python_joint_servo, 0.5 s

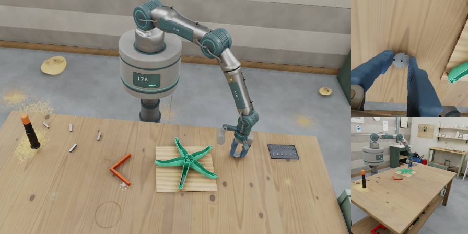R joints -51 80 66 -5 38 -123, 439 485 25, -1 -10 -100, -3 -99 10, 38. Torso joints 368. Base. Camera 1497 188 1283, -71 -1 -70, -7 100 6
arm.servo_j([-0.892, 1.403, 1.145, -0.086, 0.667, -2.141])
arm.gripper.move(0.038)
torso.move(0.368)
base.move(0.000, 0.000, 0.000)

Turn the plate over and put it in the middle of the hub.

arm.servo_j([-0.890, 1.381, 1.169, -0.086, 0.666, -2.142])
arm.gripper.move(0.037)
